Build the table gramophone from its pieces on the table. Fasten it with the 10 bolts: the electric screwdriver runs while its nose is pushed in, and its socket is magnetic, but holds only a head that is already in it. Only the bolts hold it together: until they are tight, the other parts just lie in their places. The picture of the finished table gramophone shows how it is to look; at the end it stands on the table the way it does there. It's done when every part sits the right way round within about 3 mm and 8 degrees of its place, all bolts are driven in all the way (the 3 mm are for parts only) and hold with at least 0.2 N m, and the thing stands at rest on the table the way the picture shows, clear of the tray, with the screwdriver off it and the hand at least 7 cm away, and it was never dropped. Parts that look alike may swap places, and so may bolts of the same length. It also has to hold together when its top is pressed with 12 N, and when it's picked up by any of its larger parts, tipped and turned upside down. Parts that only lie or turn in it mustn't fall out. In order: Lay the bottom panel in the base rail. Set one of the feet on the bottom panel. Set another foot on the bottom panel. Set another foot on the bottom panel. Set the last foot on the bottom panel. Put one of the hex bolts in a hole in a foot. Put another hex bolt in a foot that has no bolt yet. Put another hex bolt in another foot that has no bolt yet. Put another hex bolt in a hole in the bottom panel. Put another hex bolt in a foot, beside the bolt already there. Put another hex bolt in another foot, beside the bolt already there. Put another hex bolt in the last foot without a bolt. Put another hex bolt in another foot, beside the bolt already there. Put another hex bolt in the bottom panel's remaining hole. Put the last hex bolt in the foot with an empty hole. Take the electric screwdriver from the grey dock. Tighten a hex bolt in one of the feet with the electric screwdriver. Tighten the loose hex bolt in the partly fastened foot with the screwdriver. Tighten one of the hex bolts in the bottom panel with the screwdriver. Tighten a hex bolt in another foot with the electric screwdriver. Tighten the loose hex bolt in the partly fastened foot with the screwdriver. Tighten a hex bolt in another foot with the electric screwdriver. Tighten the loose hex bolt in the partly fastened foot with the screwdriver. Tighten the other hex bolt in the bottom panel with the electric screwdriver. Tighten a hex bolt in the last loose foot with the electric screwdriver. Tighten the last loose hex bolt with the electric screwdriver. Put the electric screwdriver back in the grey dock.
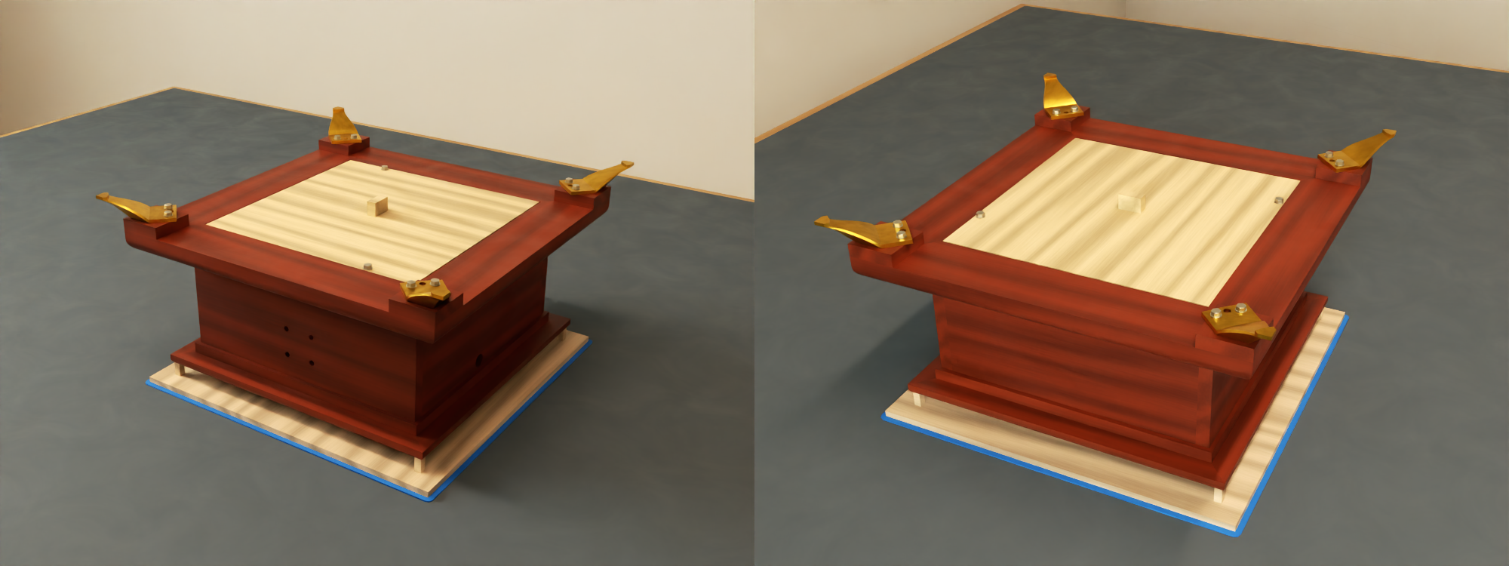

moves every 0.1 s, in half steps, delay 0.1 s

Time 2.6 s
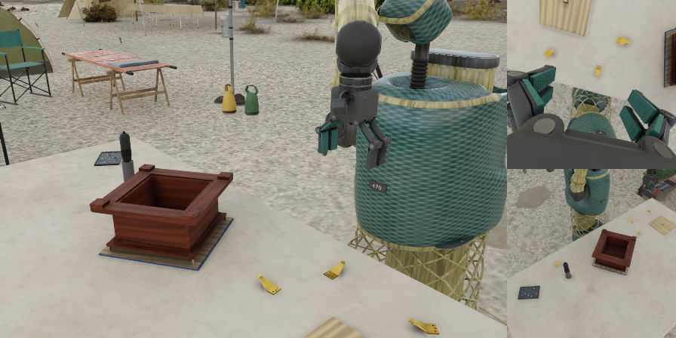C523 R549593475500600500436500577112e565493587

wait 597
R496504494e484504495
R491512483e459508486
R480522469e433518472
R470528456e426526460
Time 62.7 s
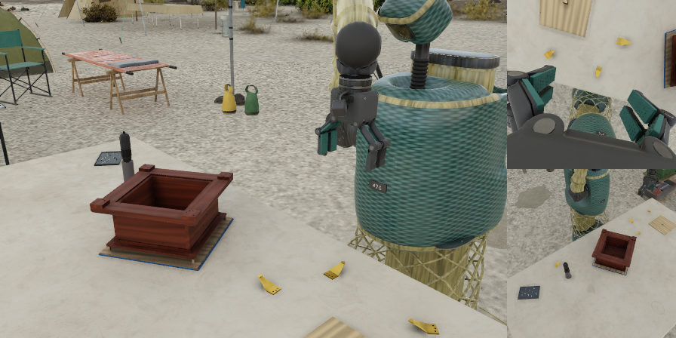C523 R548593474500600500436500577112e561494586

R465536442
R458542432
R458544430e470538430
R461540438
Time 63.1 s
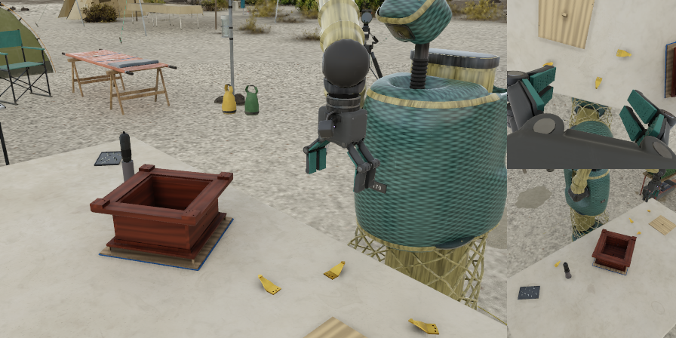C523 R540601462500600500436500577112e549501574

R468532452
R480522465
R489512479
R494506492
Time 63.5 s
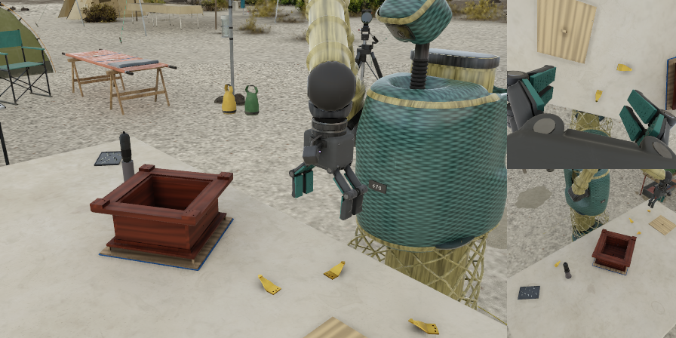C523 R533608451500600501436500577112e545508563

hold
hold
hold
hold
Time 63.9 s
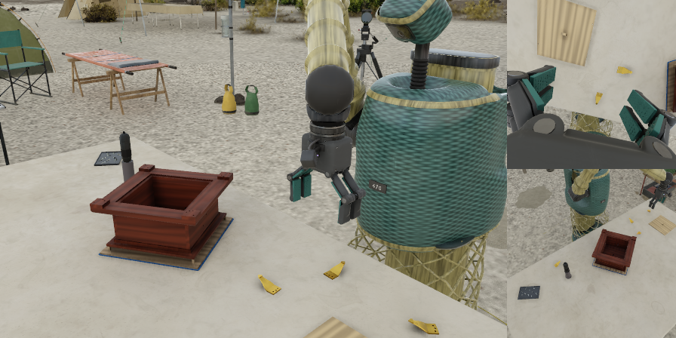C523 R533609450500600500436500577112e544508562

R500496502
R500490500e498490502
R500478500e498478500
R500464500e498464500
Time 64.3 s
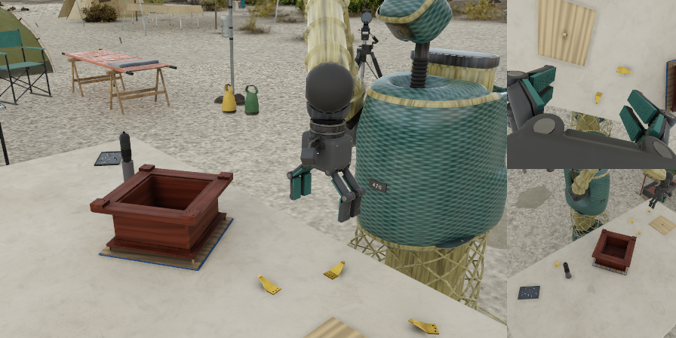C523 R532607450500600500436500577112e544508562

R502454500e500452500
R502446500e500444500
R500438500e498436498
R500432500e498426498
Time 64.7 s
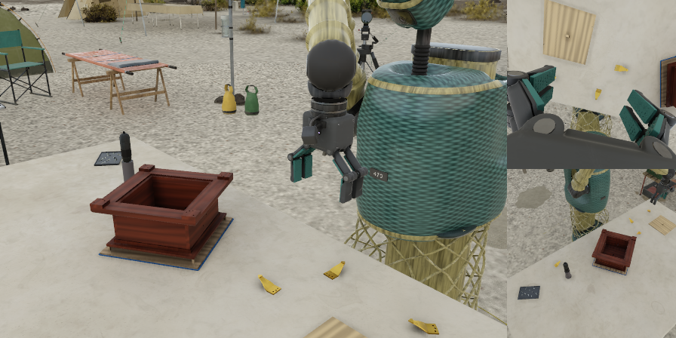C523 R533597450500600500436500577112e544499562

R500432500e496418496
R500434500e494414492
R500438500e493410490
R500446500e491410485
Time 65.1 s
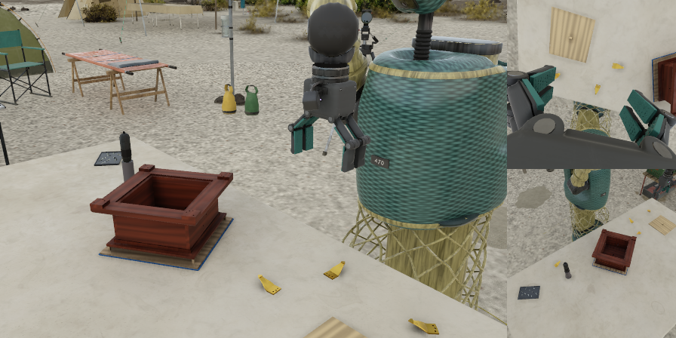C523 R533582450500600500436500577112e545487564

R500458500e489416483
R500468498e489426483
R500482498e489440483
Re491458487
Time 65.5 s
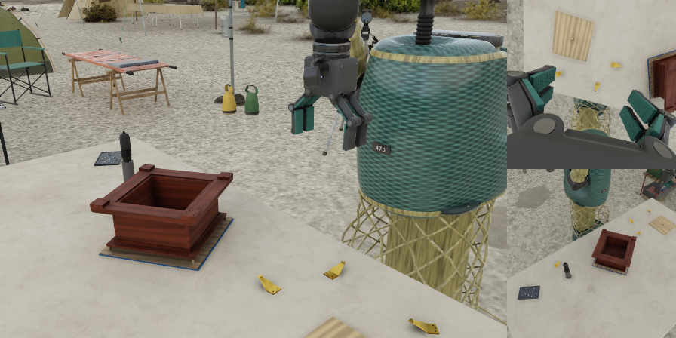C523 R533573450500600500436500577112e545478564

hold
hold
hold
hold
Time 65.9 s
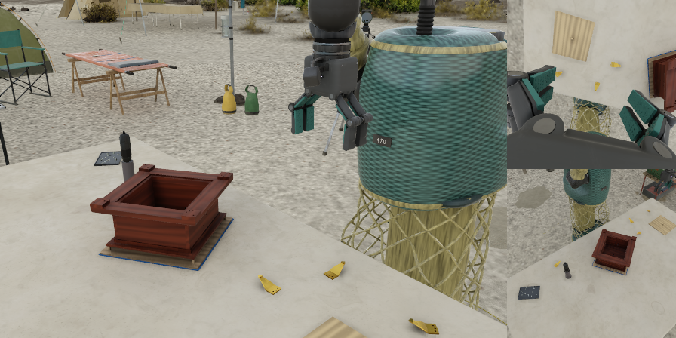C523 R533573450500600500436500577112e544473562

hold
hold
R506498496 B500500509
R523498487500496500500 B500500525
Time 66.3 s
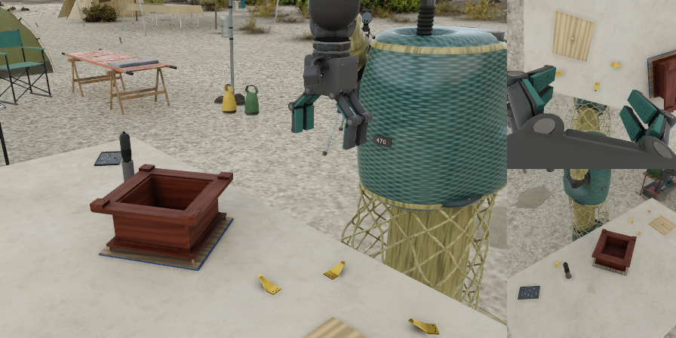C523 R533573450500600500436500577112e544473562

R550500471500490500500 B500500539
R562502465500488500500 B500500544
R543500478500492502500 B500500538
R500498502500500500500 B500500522
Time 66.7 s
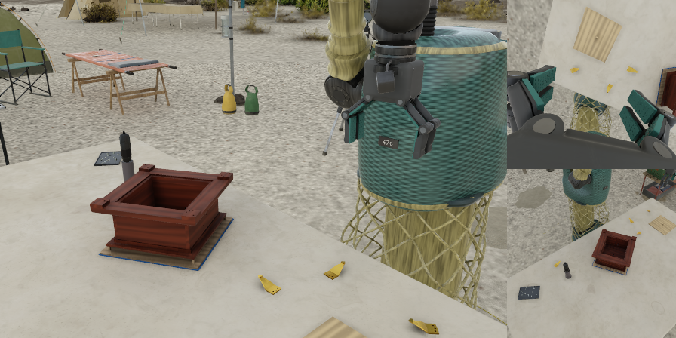C523 R560573435500600500423500564112e551474550

R459498520500508500500
R439498527500510498500
R451498521500508498500
R473498511500506500500e481492511
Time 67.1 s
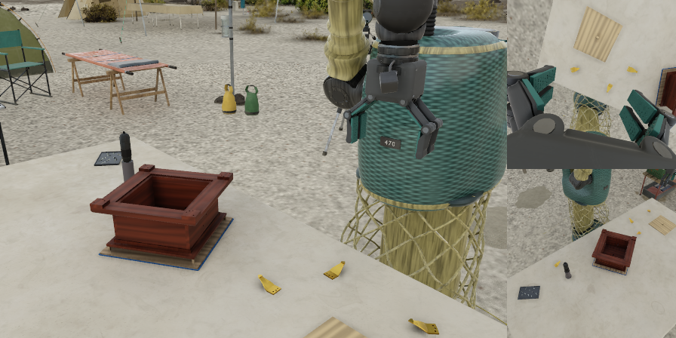C523 R555573438500600500425500566112e552473549

R490500503
R496500502
hold
hold
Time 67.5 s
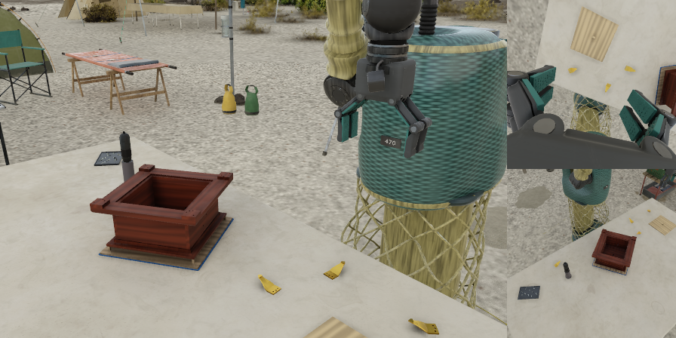C523 R553573439500600500426500567112e549472551

hold
R502500500
R500500500
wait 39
R500500498500496500500
R498502494500490500500
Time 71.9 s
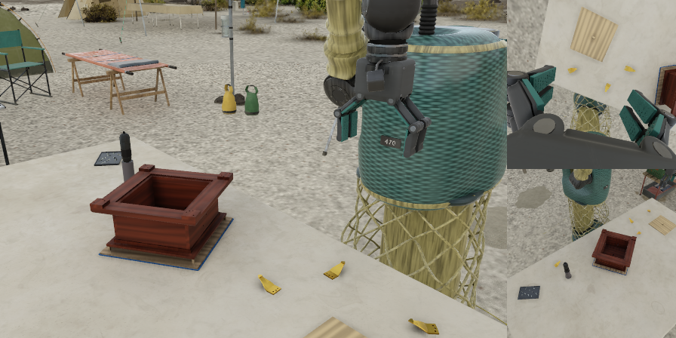C523 R553573439500600500426500567112e549472551

R495520488500482500500
R493542482500474500500
R491564478500468500500
R491578474500462500460
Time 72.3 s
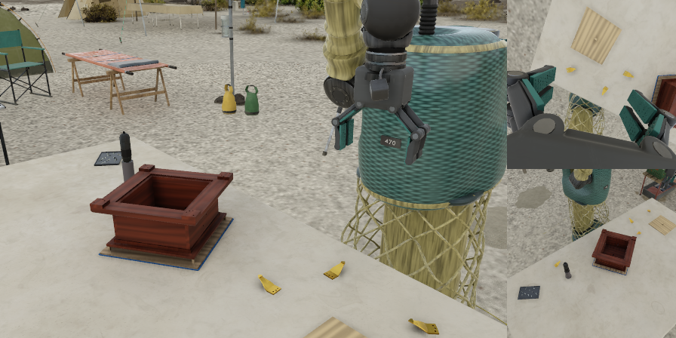C523 R552577436500600500418500557112e546475548

R491588474500458500460
R487594471498456500460e452554451
R488596469498454500460
R488596469500454500460
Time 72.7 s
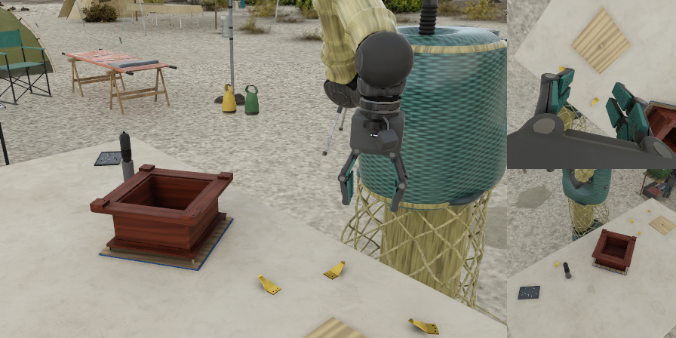C523 R550596430500600500404500529068e537486538

R488598469498454500500
R486596469498454500500
R484596469498454500500e462574454
R485596471498456500500
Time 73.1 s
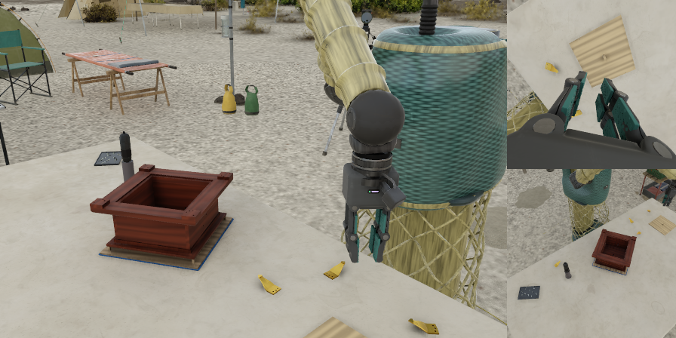C523 R547617424501600500400501495028e528500527

R488596469498454502500
R488592467498454502500
R488592467500456500500e472584458
R486594469500458500500
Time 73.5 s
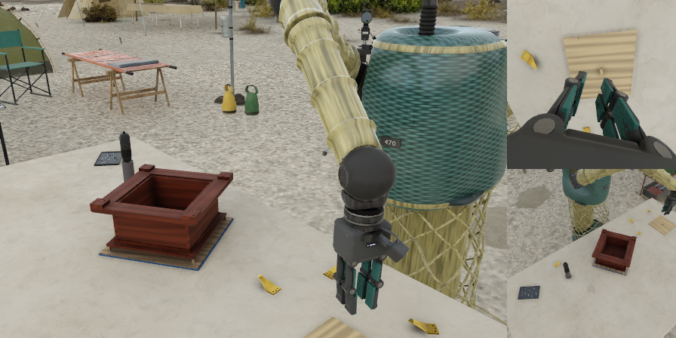C523 R544637417500600500408500461028e522517517

R485584473498464500500
R491568478498470502500
R493548484498478502500
R495536490498486500500
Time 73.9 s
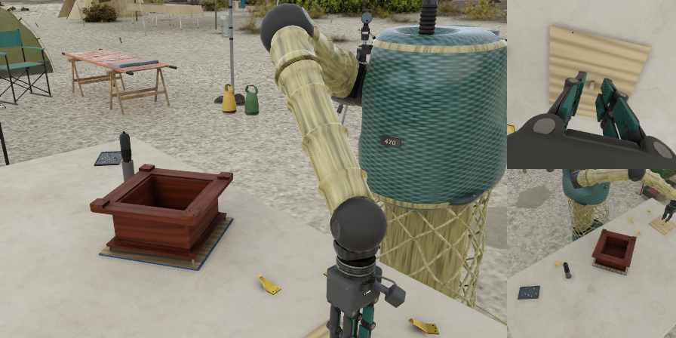C523 R541655411501600501422501438028e518533510

R496522494
hold
hold
hold
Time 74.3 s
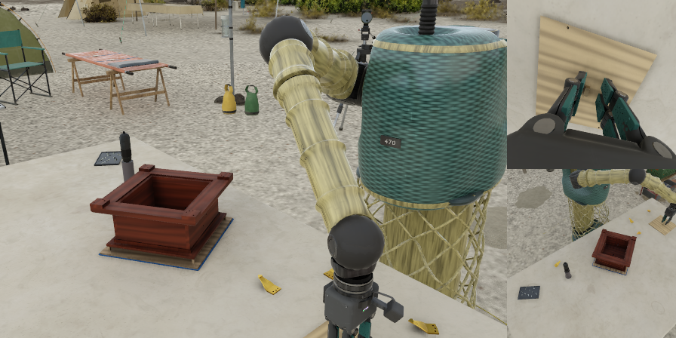C523 R540661409501600500426501433028e517538508

hold
hold
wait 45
R502512504500498502500
R504524506500498502492e498512496
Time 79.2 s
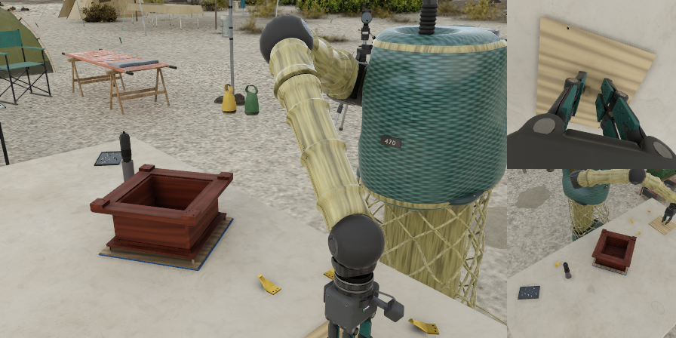C523 R540661409501600500426500433028e517538508

R506528506
R504522502498500500500
R502514500
hold
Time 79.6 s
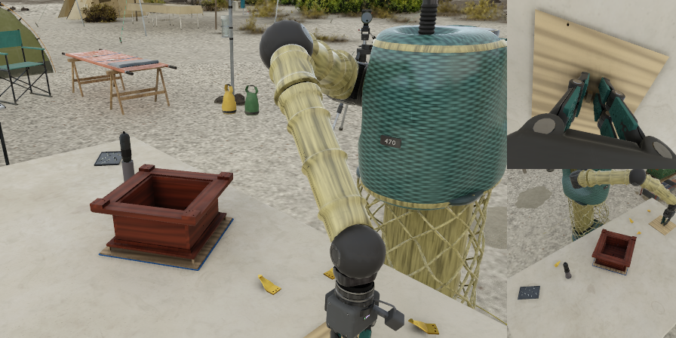C523 R541666410500600499426499432020e517540507

hold
R500500500500500500492
hold
hold
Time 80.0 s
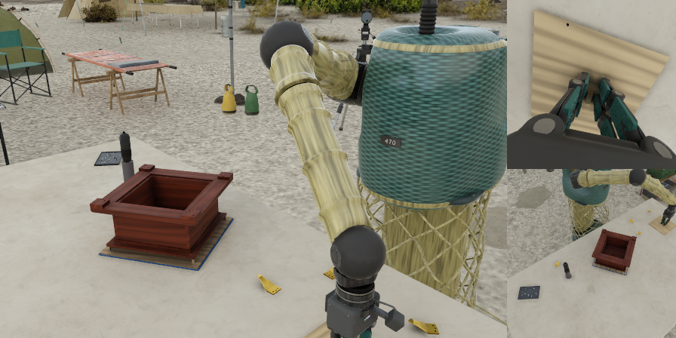C523 R541666410500600499426499432014e517540507

hold
R500500500500500500488
hold
hold
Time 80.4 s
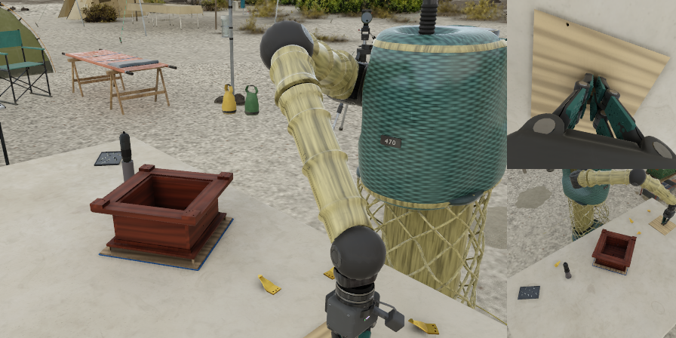C523 R541667410500600499426499432007e517541507

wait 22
R500498502
R498486504
R496472506
R489464513500498500500
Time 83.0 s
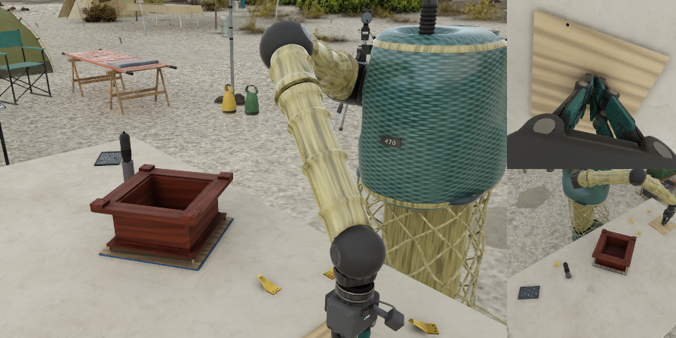C523 R541666411500600499426499432007e517540507

R483462523500496500500
R472460535500494500500
R462456544502494500500
R453454558502494500500e451456554
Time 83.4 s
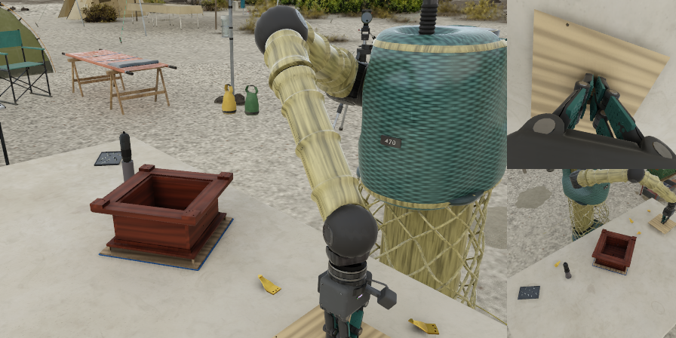C523 R537658415499600499428499430007e514532513

R445450565502492500500
R440448569502492498500
R442448569502490498500
R442450571502490500500
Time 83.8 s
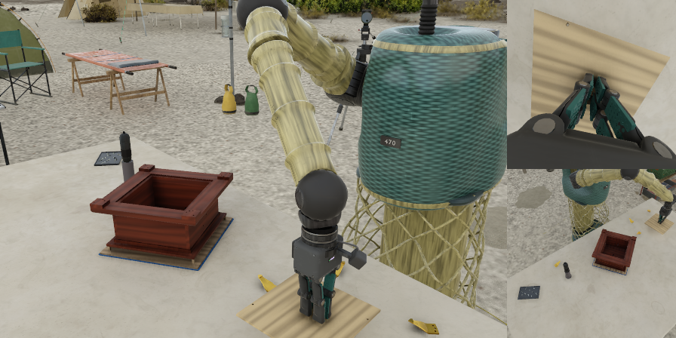C523 R526647429500600499432499426007e503521526

R440450573502492500500e454458576
R440450573502492500500
R440452571502490500500
R440450571502490500500e456468584
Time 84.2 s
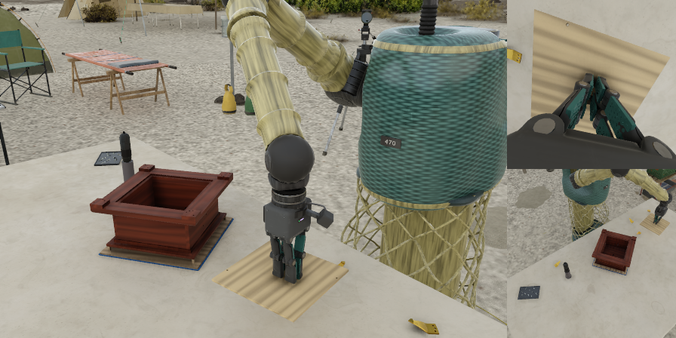C523 R514637445500600499438499422007e494511543

R442450573502490500500
R440450575502492500500
R440454575502492500500e461478592
R438462577502490500500
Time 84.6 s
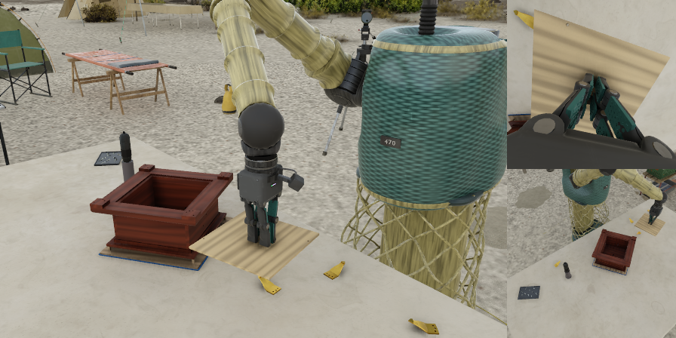C523 R501626461500600499443499418007e485504562

R434472579502490500500
R434484581500490500500e463498592
R435496585502490500500
R433502585502490500500
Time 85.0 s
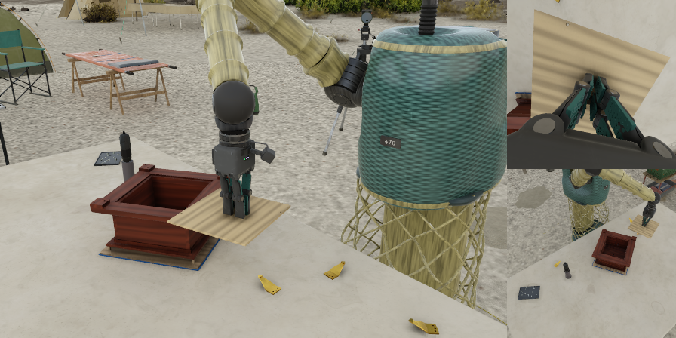C523 R488620478500600499450499414007e477502582

R434502583502490500500e465514588
R434502583502490500500
R431502585502490502500
R432500583502490502500e477520593
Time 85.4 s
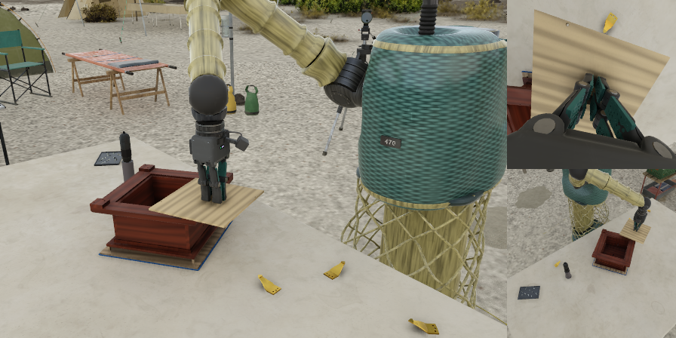C523 R474621496501600499457500410007e470505602

R432496583502490500500
R434498583502490500500
R434498583500490500500
R436498579502488502500e487530587
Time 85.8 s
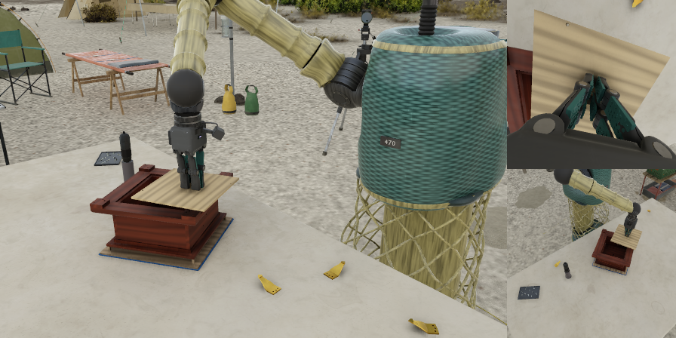C523 R459621515501600500464500407007e466510623

R438498575502490502500
R445508565502492500500
R457520554502494500500
R476528531502496502500
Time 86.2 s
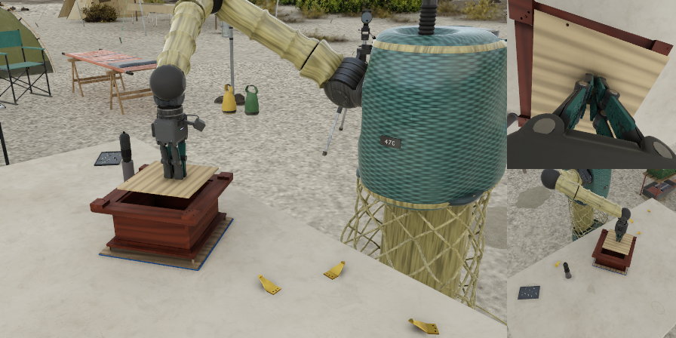C523 R446621531501600500471500404007e464517641

R489526511
R498516502
hold
hold
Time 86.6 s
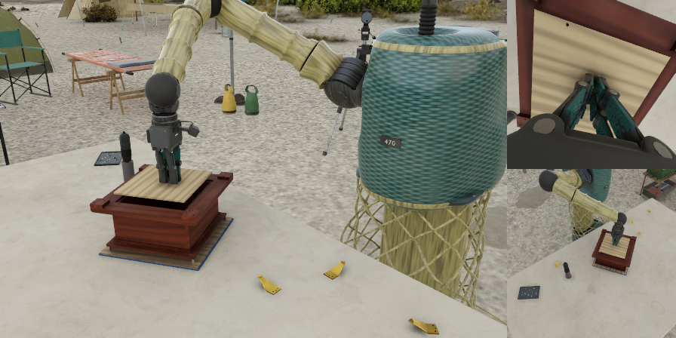C523 R443627536500600500473500404007e463519643

hold
hold
hold
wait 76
R500506500e496508500
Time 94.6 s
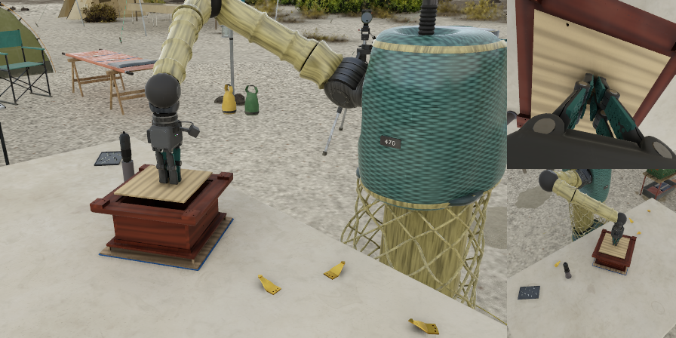C523 R443627536500600500473500404007e463519643

R500516500502498502500
R500518500504498502500
R502514498504500502500
R502510498
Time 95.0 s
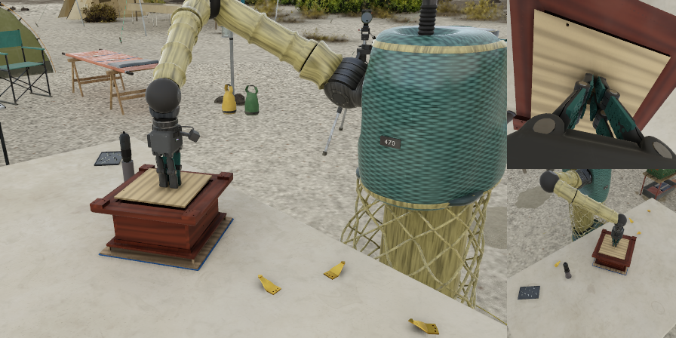C523 R442630536499600502473502404007e463520641

R502508500
R504504496500500502500
R506500492
R507500488
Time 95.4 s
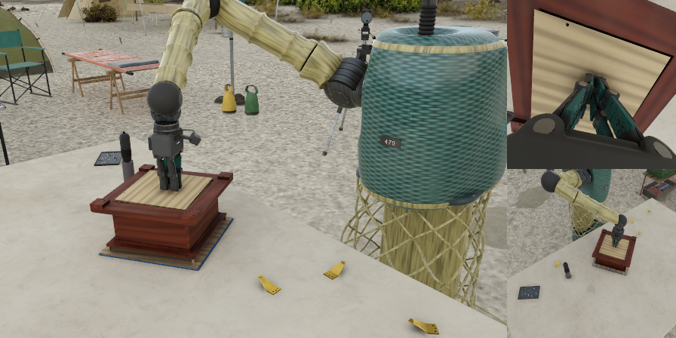C523 R443632535498600503473502404007e462519640

R507500490500500500500
R504500494
R502500494
R504500494498500500500
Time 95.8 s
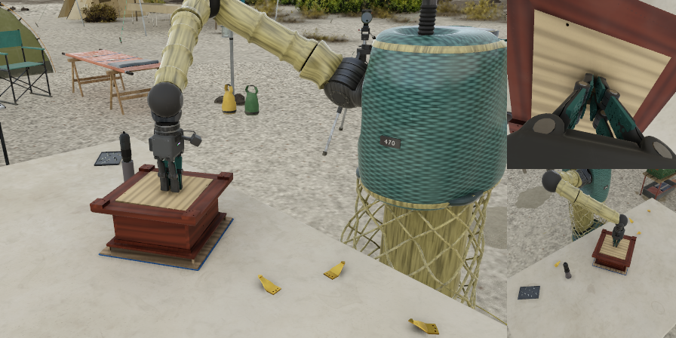C523 R443632534498600503473502404007e462519638

R506500496496500498500
R506502496
R504502496496500498500
R504504496496500498500
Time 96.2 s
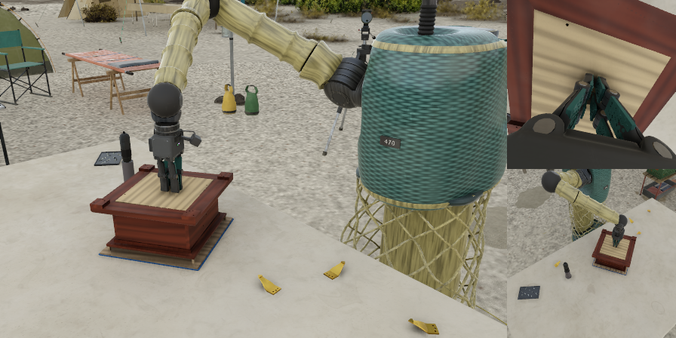C523 R443632534499600502473501404007e462520639

R504504498
R502504500
R502504502
hold
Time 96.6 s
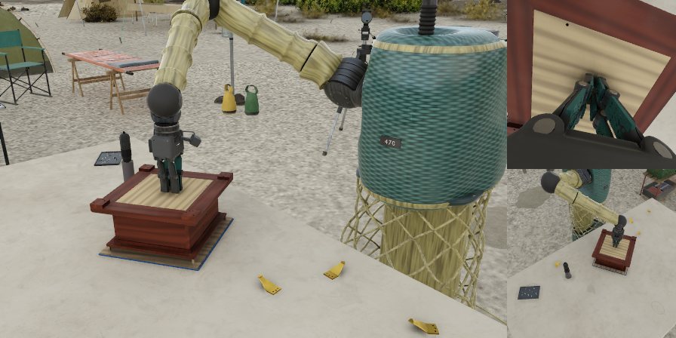C523 R443633535500600500473500404007e462521640

hold
hold
hold
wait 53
R500504500498500498517
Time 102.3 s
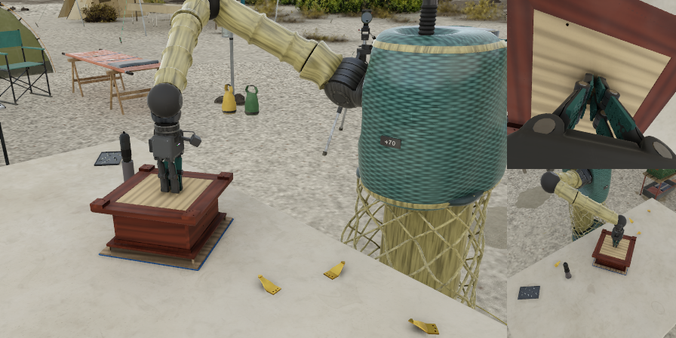C523 R443633535500600500473500404007e462521640

hold
hold
hold
hold
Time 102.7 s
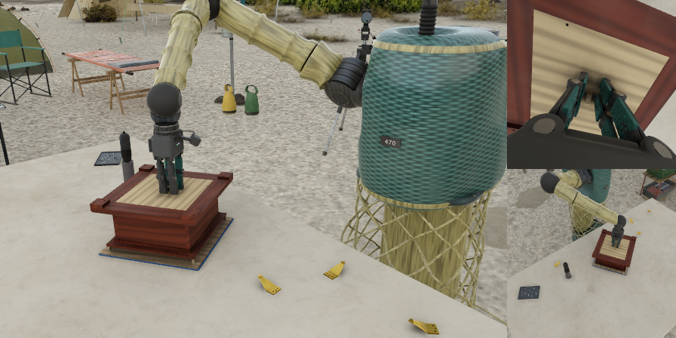C523 R443633535500600499473499404024e462521641

hold
R500504502500500500500
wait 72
R502496502
R502482502e501500510
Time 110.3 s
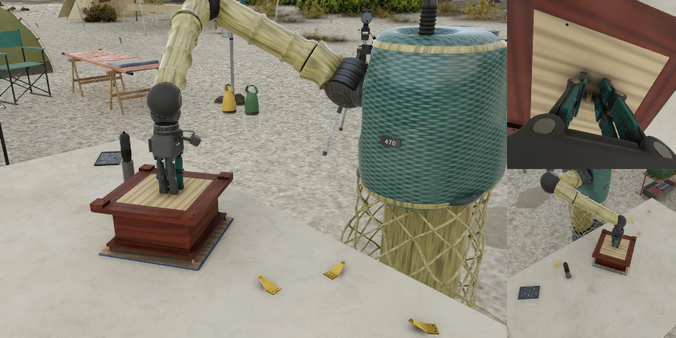C523 R443633535500600499473499404024e462521641

R508462496500498500500
R517444491500496500518
R537446482500490500500
R563464473500484500500e509478484
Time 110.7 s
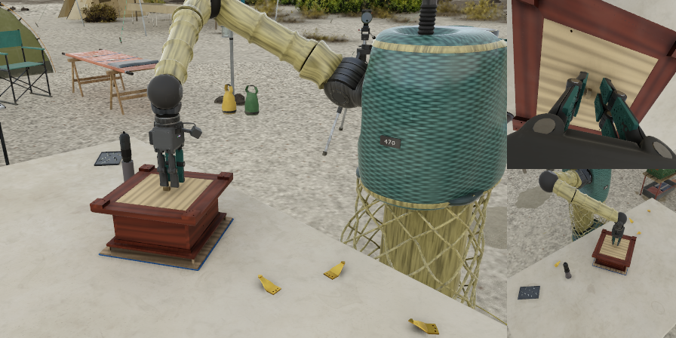C523 R445626534500600499474499403026e463519643

R582484466502480500500
R592496461502476500500e506478456
R598500459500474500500
R602500459500476500500
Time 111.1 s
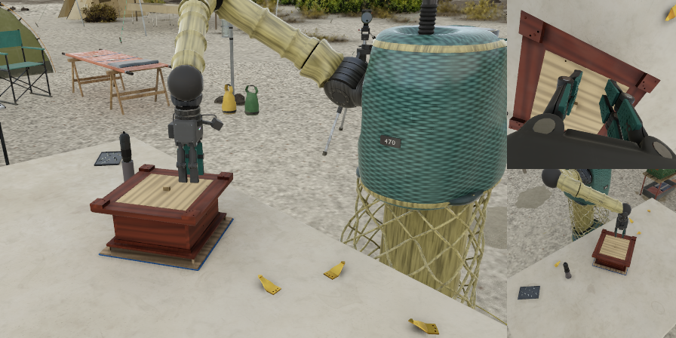C523 R461621527500600500489500401042e465513636

R602504459500476498500e507480440
R602514457500474498500
R596524459498474498500
R594534463498476498500e504494422
